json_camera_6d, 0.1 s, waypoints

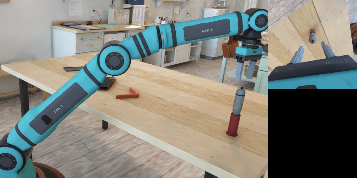R 442 -50 1098, -7 94 32, -83 12 -54, 62. Base. Camera 1297, 7 -94 -32
{"arm": {"position": [0.442, -0.050, 1.098], "rotation": [0.546, 0.308, -0.779, -0.835, 0.124, -0.536], "gripper": 0.062}, "base": [0.000, 0.000, 0.000]}

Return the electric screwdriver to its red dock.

{"arm": {"position": [0.443, -0.054, 1.097], "rotation": [0.548, 0.306, -0.778, -0.834, 0.123, -0.538], "gripper": 0.062}, "base": [0.000, 0.000, 0.000]}
